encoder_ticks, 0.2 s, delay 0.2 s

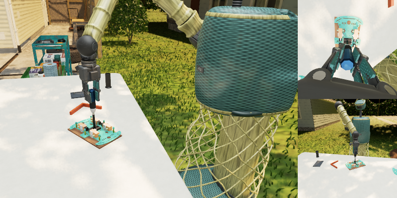R joints 133 10 30 104 -40 -44 -63, 720 -44 189, -1 2 -100, -94 -35 0, 26. Torso joints 630. Base. Camera 777 937 599, -29 -87 -40, -95 31 3
3563,2163,2387,3230,1589,1551,1326,26,630,0,0,2048

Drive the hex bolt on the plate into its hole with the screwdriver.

3561,2161,2386,3229,1587,1555,1327,0,630,0,0,2048
